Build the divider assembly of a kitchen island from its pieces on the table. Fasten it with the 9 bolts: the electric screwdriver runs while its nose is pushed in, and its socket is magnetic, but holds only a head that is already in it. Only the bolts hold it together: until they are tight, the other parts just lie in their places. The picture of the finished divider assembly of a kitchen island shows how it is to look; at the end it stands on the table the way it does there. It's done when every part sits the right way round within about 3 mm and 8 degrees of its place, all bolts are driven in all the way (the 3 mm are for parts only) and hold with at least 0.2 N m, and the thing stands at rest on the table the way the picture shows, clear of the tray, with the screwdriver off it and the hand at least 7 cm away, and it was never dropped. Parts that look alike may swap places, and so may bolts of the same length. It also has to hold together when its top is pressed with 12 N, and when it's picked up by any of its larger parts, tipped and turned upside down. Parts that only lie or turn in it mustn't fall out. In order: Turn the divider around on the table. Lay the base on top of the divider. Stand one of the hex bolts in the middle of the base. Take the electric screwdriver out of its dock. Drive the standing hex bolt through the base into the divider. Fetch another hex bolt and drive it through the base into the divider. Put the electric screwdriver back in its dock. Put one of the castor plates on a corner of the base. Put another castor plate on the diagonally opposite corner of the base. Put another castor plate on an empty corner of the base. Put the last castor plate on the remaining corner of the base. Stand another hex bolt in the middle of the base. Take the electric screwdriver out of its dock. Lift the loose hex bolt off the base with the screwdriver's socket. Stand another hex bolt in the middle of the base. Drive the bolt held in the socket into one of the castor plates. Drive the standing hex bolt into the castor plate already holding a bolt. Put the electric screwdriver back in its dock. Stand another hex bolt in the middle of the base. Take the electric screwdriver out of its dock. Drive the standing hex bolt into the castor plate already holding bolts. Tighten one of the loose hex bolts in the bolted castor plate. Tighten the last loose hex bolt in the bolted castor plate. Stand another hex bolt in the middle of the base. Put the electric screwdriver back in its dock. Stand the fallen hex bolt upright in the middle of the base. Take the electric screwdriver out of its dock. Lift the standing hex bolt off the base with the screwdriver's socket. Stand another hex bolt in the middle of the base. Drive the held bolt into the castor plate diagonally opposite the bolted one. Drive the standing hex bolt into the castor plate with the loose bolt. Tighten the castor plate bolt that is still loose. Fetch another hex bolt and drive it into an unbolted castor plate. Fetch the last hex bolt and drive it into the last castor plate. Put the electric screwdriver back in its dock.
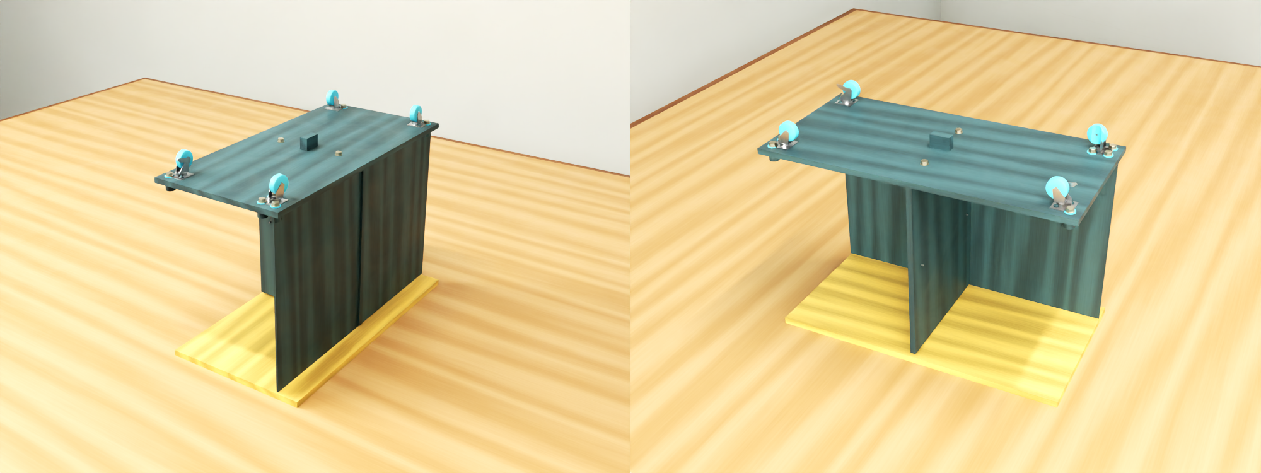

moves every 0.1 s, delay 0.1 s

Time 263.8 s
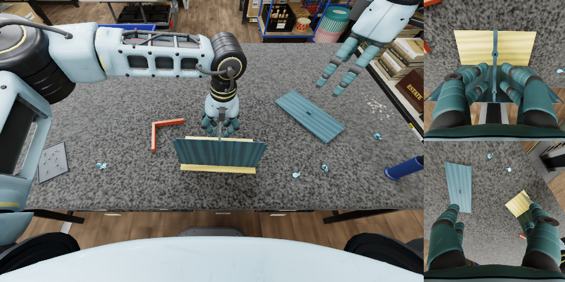C558 R571559333505600497430501429112t519434631i519566631m481566631r481434631e613533276 L505603326500600499600500495020t519518631i519482631m481482631r481518631e432535305 E500558

L499465498
L499469498
L499479499
hold
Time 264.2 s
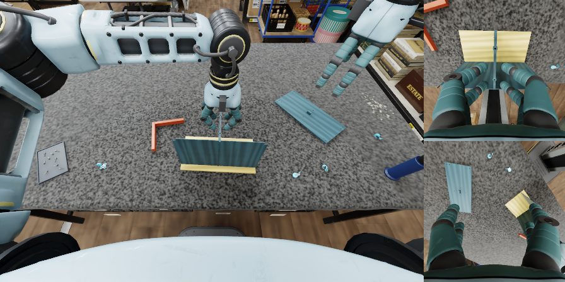C558 R571559333505600497430501429112t519434631i519566631m481566631r481434631e613533276 L505594325500600499600500495022t519519631i519481631m481481631r481519631e431531304 E500558

hold
hold
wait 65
L499499499500499500500
L499497499499492500500
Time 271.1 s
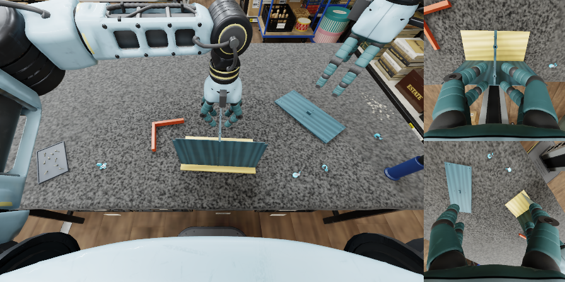C558 R571559333505600497430501429112t519434631i519566631m481566631r481434631e613533276 L505591325500600499600500495022t519519631i519481631m481481631r481519631e431530304 E500558

L499493499499483500500
L499490499498472499500
L499487499497464499500
L499486499496458498500e499490497
